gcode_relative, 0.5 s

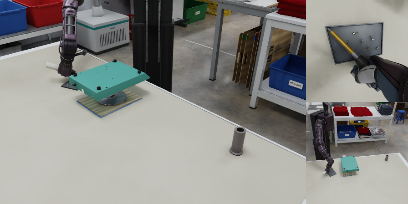R 358 -448 31, -78 -36 -51, 57 -7 -82, 0, tips 30 55 86, 17 31 59, 5 29 58, -7 26 55, -18 25 54. Base. Camera 1779 8 705, -86 0 -51, -1 100 1

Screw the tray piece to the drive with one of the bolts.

G91 G1 X-2.7 Y1.6 Z1.8 A-1.0 B3.2 C-1.3 S0.0
